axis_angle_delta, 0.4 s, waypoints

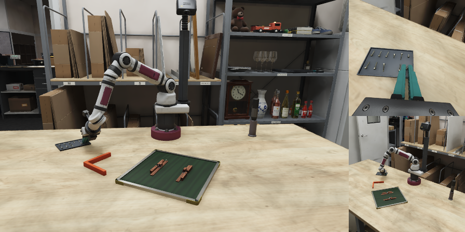R 91 -420 777, -64 -39 -65, -52 85 0, 6. Camera 1264 -126 1212, -96 13 -25, 13 99 2

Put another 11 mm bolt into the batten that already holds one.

position: 0.1 0.0 0.8; rotation: -0.52 -0.28 -0.81 1.9; gripper: 0.0
